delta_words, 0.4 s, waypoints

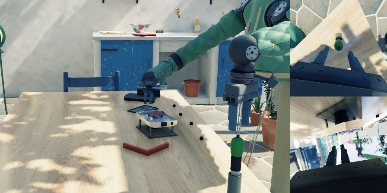R 21 474 1869, -4 30 -95, 100 3 -3, 13. L 273 347 1124, 0 100 0, -68 0 -73, 60. Camera 593, 0 24 97, 100 -2 0

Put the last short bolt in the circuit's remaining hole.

R left 5 up 10 away 94 tipaway 25 ccw 5 tipleft 8 open 4 L right 0
